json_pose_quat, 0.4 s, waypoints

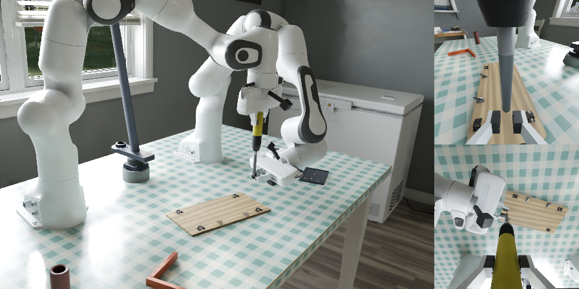R 438 110 293, 1 0 -100, -3 -100 0, 29. L 443 122 97, -41 -87 -27, -91 42 0, 15. Camera 1085 -1031 635, -55 78 -31, 81 59 5
{"right": {"position": [0.438, 0.110, 0.293], "rotation": [0.002, -1.000, 0.016, -0.005], "gripper": 0.029}, "left": {"position": [0.443, 0.122, 0.097], "rotation": [0.511, 0.426, -0.672, 0.327], "gripper": 0.015}}

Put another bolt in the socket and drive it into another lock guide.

{"right": {"position": [0.438, 0.110, 0.294], "gripper": 0.000}, "left": {"position": [0.445, 0.123, 0.097], "rotation": [0.510, 0.426, -0.672, 0.327], "gripper": 0.012}}
